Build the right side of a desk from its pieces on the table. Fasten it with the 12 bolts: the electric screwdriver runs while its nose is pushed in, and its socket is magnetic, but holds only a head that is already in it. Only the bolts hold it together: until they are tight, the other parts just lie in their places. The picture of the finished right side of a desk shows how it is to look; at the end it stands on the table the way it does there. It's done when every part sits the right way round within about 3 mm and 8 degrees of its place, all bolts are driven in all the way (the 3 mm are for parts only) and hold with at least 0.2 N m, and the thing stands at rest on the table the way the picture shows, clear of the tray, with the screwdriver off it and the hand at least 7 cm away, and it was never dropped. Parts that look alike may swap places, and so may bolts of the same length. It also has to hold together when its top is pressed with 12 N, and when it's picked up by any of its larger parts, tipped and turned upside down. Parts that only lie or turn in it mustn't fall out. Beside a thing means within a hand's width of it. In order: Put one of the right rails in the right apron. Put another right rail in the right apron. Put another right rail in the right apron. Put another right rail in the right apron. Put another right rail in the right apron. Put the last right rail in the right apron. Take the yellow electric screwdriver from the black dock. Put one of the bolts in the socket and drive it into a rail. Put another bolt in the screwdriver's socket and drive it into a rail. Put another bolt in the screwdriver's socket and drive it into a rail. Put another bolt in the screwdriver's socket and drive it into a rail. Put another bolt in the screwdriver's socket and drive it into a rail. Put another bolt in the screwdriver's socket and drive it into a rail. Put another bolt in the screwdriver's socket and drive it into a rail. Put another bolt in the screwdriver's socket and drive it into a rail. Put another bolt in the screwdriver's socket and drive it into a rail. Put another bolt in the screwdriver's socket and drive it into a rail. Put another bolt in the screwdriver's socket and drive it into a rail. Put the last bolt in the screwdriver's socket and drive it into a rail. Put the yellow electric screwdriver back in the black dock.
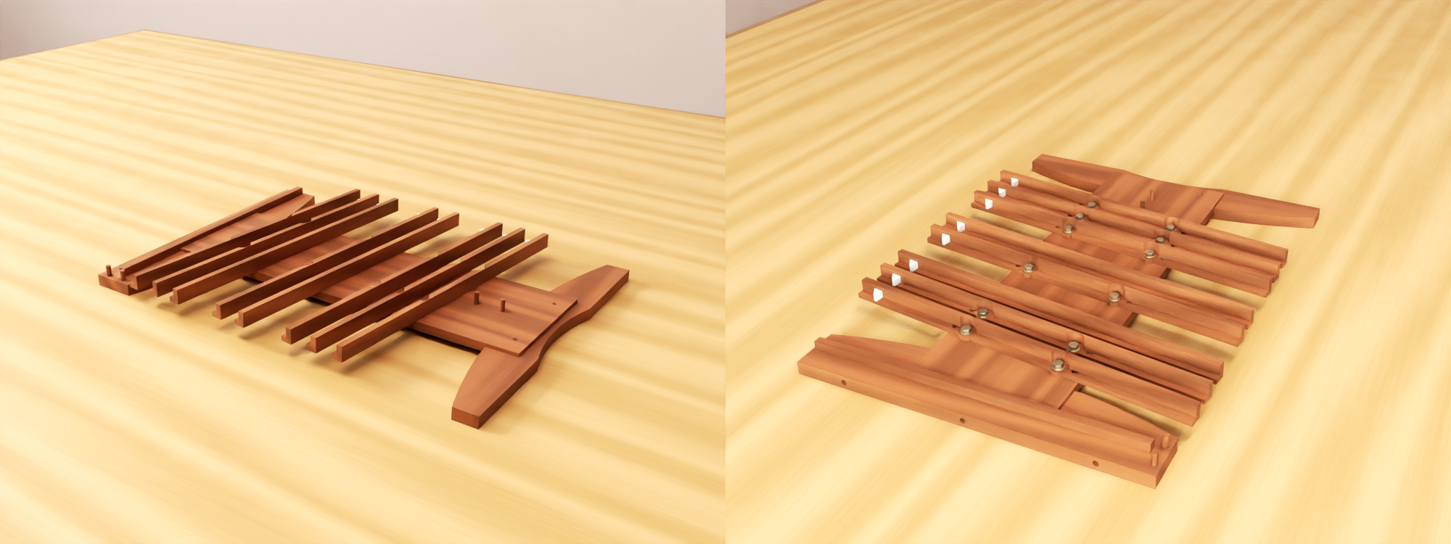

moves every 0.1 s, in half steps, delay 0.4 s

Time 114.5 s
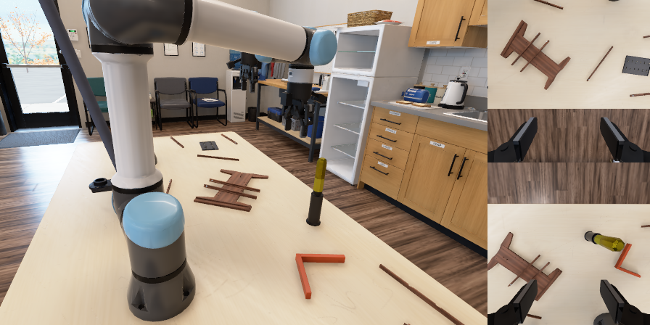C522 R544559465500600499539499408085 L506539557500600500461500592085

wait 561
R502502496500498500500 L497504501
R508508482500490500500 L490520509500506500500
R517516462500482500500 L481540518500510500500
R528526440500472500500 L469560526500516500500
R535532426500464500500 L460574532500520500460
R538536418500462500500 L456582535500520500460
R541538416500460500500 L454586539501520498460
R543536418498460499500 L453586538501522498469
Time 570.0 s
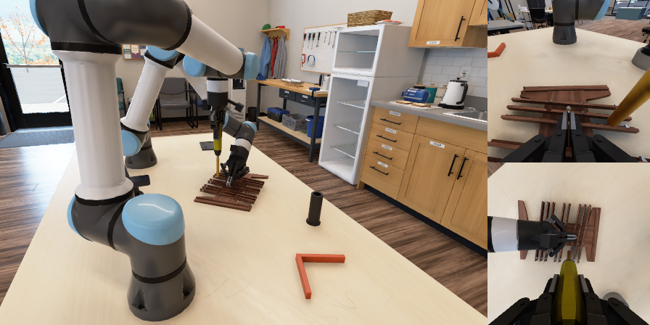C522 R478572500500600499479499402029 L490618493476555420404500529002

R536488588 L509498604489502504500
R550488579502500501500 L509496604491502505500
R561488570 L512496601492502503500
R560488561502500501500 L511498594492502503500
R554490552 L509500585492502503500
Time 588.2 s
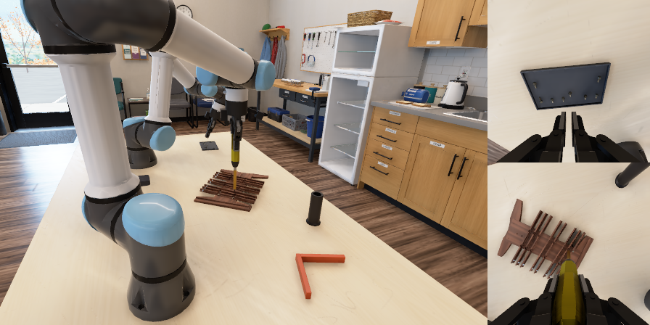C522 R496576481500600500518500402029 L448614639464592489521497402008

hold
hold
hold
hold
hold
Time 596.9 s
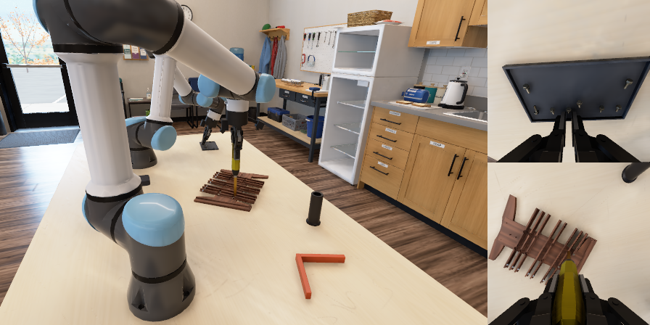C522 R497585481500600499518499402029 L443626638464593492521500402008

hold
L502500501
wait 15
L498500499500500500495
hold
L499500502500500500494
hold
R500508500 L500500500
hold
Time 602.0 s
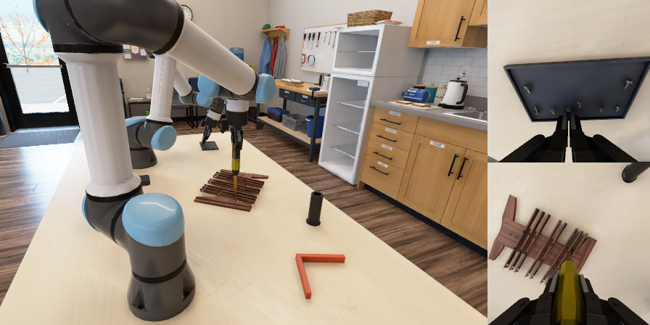C522 R497585481500600499518499402029 L443625639464593492521500402002

L526480415473530497500
L531494404469532495500
R500510500 L535500402467532494500
L535502402466532492500
L533502401467532490500
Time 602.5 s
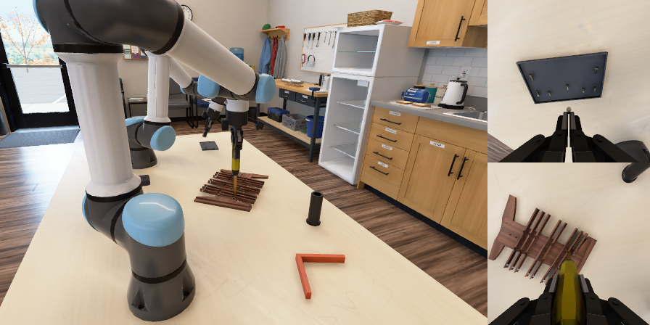C522 R497585481500600499518499402029 L446612635464593491516497401002

L531504400467532490500
L528506401468532488500
L527506403467530486500
R500508500 L527506403467530486500
L527506403468530484500
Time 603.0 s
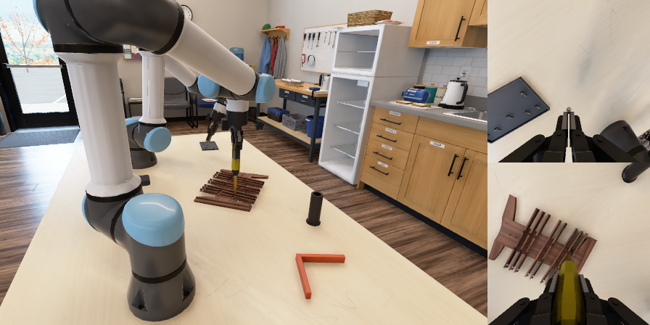C522 R497585481500600499518499402029 L455611607464590476482468407002

R500510500 L530506402469528482500
L533504405469528482500
L535504406469528480500
L534504403469526480500
R500508500 L530504402468526477500
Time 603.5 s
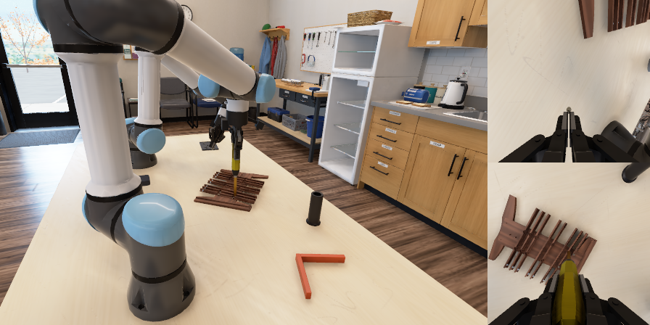C522 R497585481500600499518499402029 L463612580465585461451448430002

L528502405468526477500
L529502404469526476500
L529504404470524474500
L531504404470522474500
L532504403470522474500
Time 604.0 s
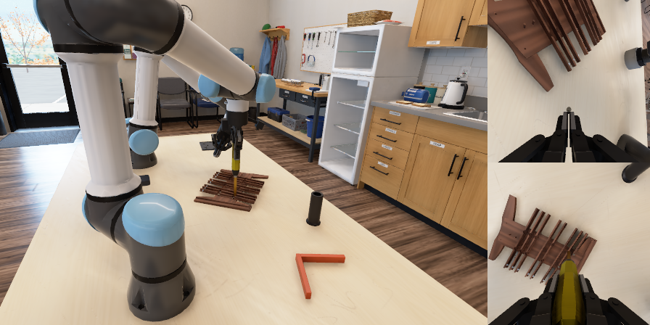C522 R497585481500600499518499402029 L472613554467579448427444462002

L533502401471522472500
L535502402472522470500
L534500403472520470500
L531500404472518470500
L527500409472518468500
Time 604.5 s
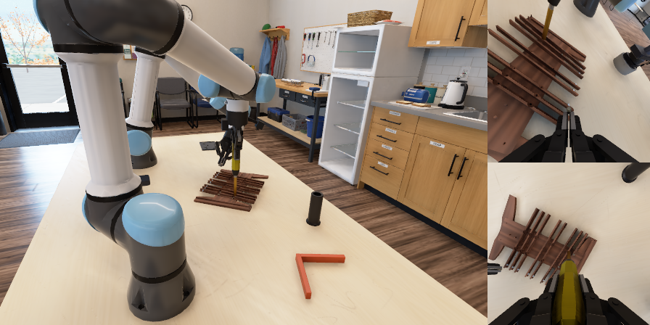C522 R497585481500600499518499402029 L480614527470570435410457495002

L525504419474516469500
L522512435480510476500
L517524457487506485500
L510528478492502492500
L504526491
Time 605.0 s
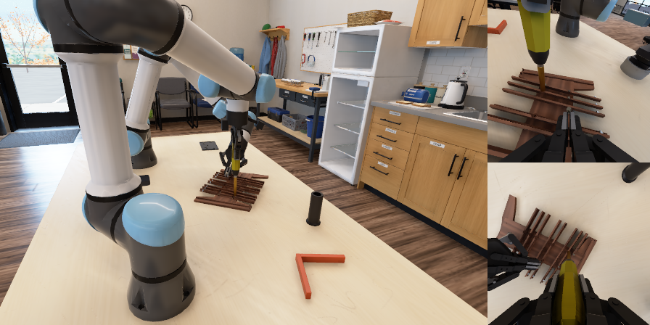C522 R497585481500600499518499402029 L488613501473561425404485523002

L502522496
L501514498
L500510500
L502506501
L502506501
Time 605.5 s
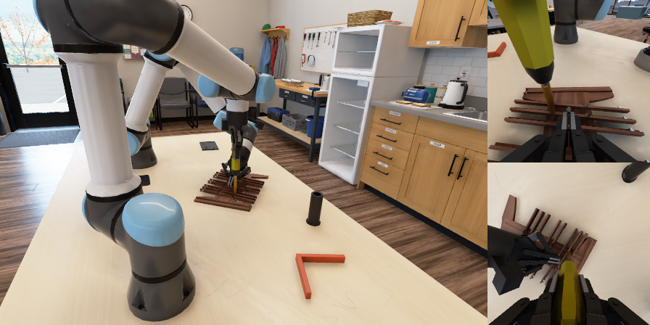C522 R497585481500600499518499402029 L492619490475555420404500529002

L500504500
hold
hold
hold
hold
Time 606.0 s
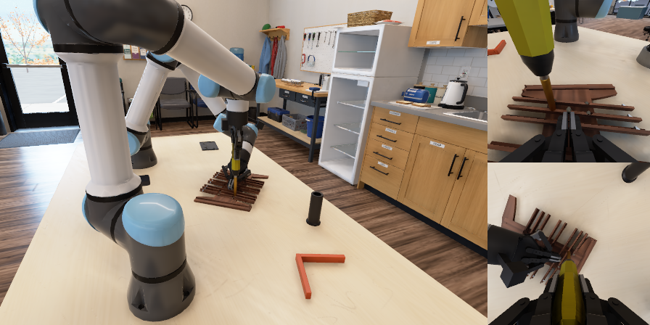C522 R497585481500600499518499402029 L492621490476555420404500529002

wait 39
R501506498
R499494497
R495482498
R496472498
R501458503
R506440516
R509428534 L499500502
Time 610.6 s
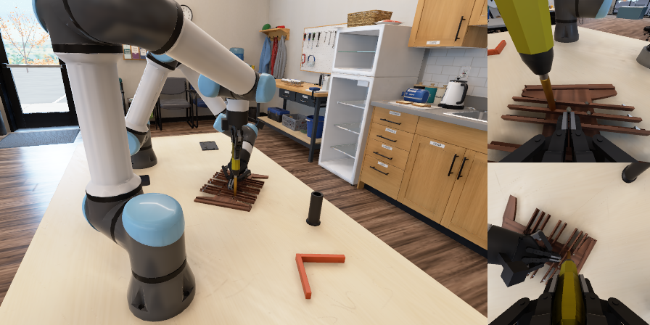C522 R497584481500600500518500402029 L492621490476555420404500529002

R513426556 L499486506
R514430572 L501472518
R514434583 L507476549
R514440587 L509490578
R512454593500500500500 L508496595
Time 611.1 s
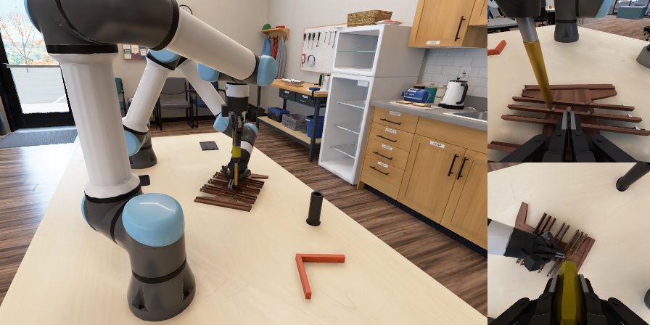C522 R497571485500600500518500402029 L492621490476555420404500529002

R505466598 L505496603500502500500
R501482601 L506496605
R499494602 L507496604
R494508602 L509496604
R490518596 L509496600
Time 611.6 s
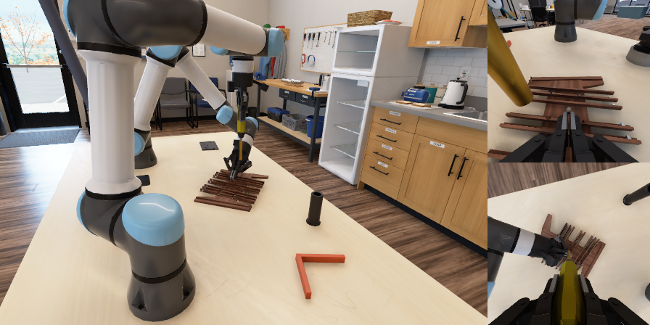C522 R501555507501600500518499402029 L493617506477555420404500528002

R486530586 L509498598
R488536573 L507498588
R488534558 L504500571
R489528545 L502500560
R493520532 L500500546
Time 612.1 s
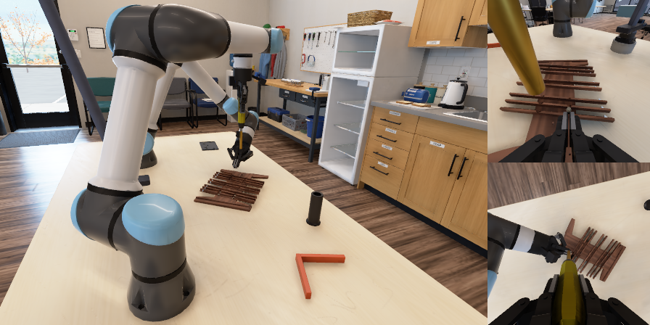C522 R500554534500600499518499402029 L495615534477555420404501529002

R496512520 L502500531
R498504510 L500500515
L500500504
hold
hold
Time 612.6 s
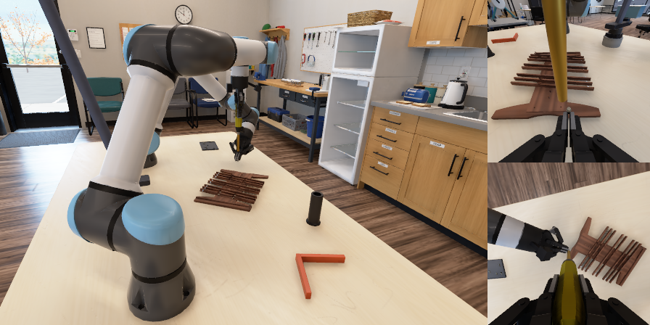C522 R497563549501600499518499402029 L496615552476556420404501529002

L500500500
hold
hold
hold
hold
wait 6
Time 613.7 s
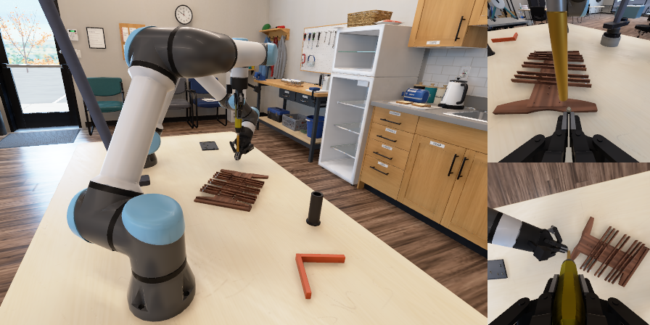C522 R496563550501600500518500402029 L496615554476556420404500529002

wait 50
R500500500498496499500
R497504501498486499500
R494510504500476500500
R491514505502470501500
R492516503500466500500
R495512502501470498500
R499508502500478500500
R500504500500484500500
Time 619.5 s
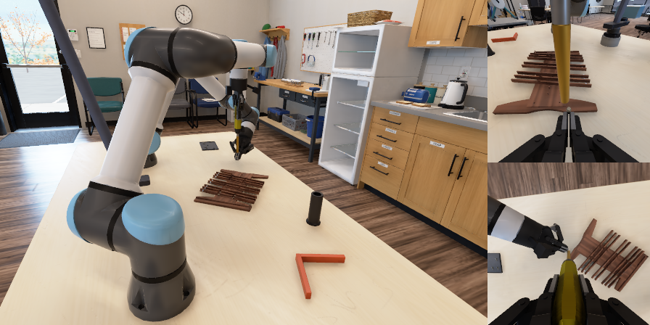C522 R496565551501600499530499405029 L496615554476556420404500529002

R501502498500490500500
R498498499
hold
hold
hold
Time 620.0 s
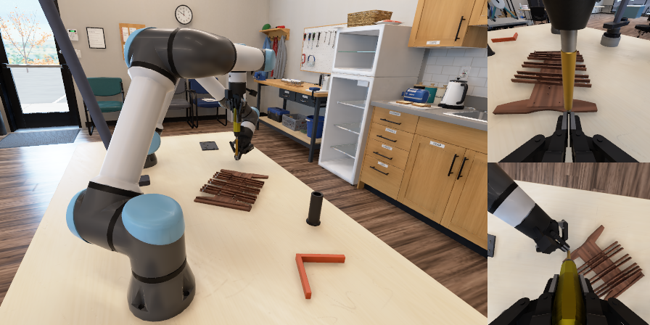C522 R495568551501600499551499414029 L496615554476556420404500529002

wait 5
R500500500
R500502500
R500502500
R500502500
R499502502
hold
R500500500
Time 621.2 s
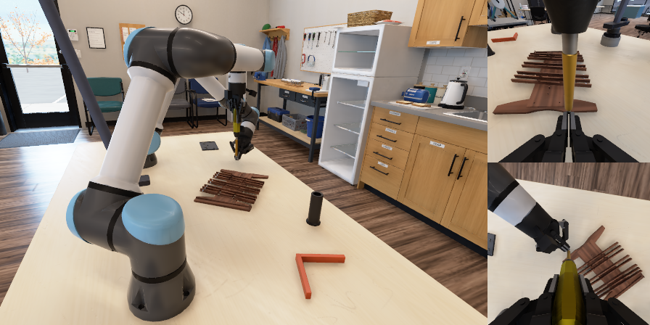C522 R495569551501600500552499414029 L496615554476556420404500529002

R500502500
hold
R499502502
hold
hold
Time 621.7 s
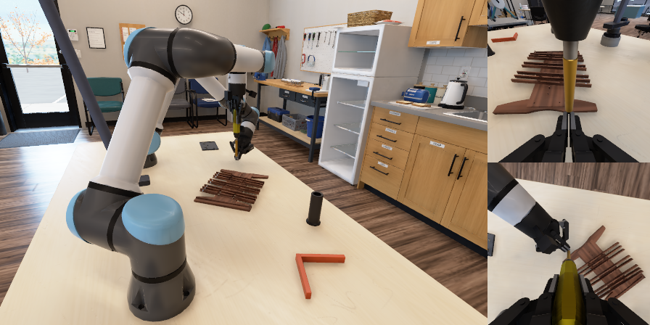C522 R495570551501600500552499414029 L496615554476556420404500529002

R500500500 L500498500
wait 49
L500500500500500500514
L500500500500500500508
hold
hold
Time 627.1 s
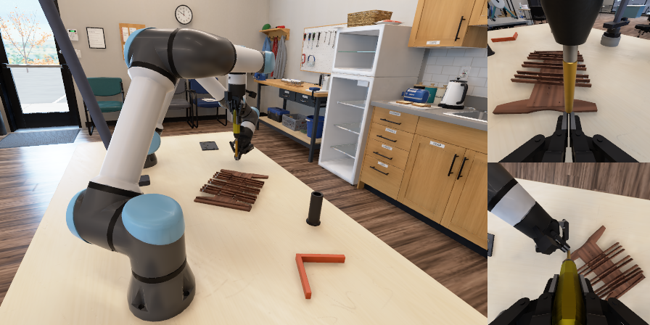C522 R495570551501600499552499414029 L496615554476556421404500529002

hold
hold
R501496494 L503494508
R504490482 L508482521
R505490459 L505474537503498503500
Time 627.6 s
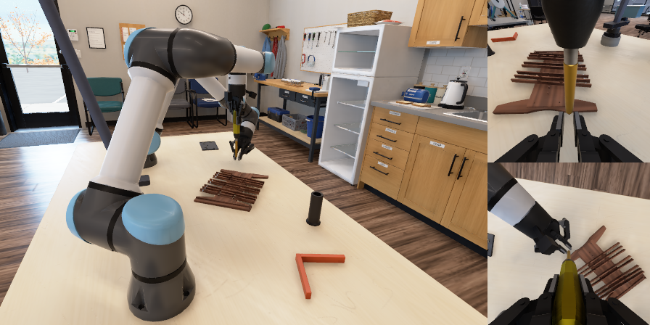C522 R495571551501600500552499414029 L496615554476556421404500529014

R507496433 L495474550510492513500
R509502414 L478482565522482525500
R509502406 L460496576536470538500
R508502403 L449504582544460543495
R509502401 L442504586548456545500
R509504401 L440504587549452543500
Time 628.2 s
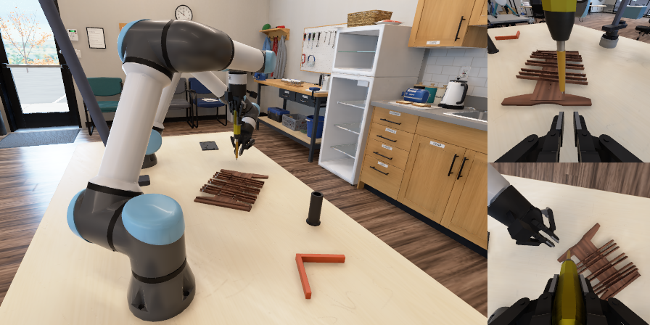C522 R496570543501600500552499414029 L497610562476557422404495526014

R509504399 L440504587550450540500
R510504404 L440504587549446537500
R508502416 L441502590549444532500
R509506434 L438502591548444530500
R507514455 L439502589548442525500
